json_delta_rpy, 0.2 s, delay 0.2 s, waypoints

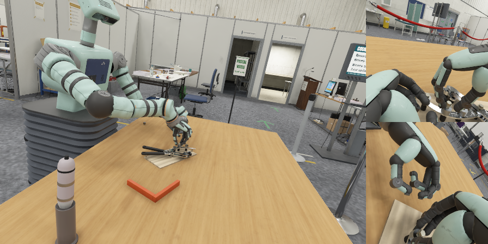R 578 -32 49, -1 -1 -100, 81 59 -1, 12, tips 13 27 104, 20 52 105, 5 52 105. L 574 16 55, -22 -84 -50, -97 26 0, 5, tips 15 -27 90, 15 -52 92, 5 -36 62. Base. Camera 739 -945 449, -16 94 -30, 97 21 14

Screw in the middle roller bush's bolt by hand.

{"right": {"position": {"x": 2.1, "y": -0.2, "z": 0.8}, "rotation": {"roll": 0.5, "pitch": 0.1, "yaw": 42.7}, "thumb": {"thumb_x": 0.1, "thumb_y": -0.1, "thumb_z": 0.0}, "index": {"index_x": 0.0, "index_y": -0.4, "index_z": 0.0}, "middle": {"middle_x": 0.0, "middle_y": -0.3, "middle_z": -0.1}}, "left": {"position": {"x": 0.1, "y": 0.4, "z": -0.2}, "grip": 0.05, "thumb": {"thumb_x": 0.2, "thumb_y": -0.5, "thumb_z": 0.1}, "index": {"index_x": 0.0, "index_y": -0.1, "index_z": 0.0}, "middle": {"middle_x": 0.0, "middle_y": -0.1, "middle_z": -0.5}}, "base": {"forward": 0.2, "left": 0.7, "turn_left": 0.0}}
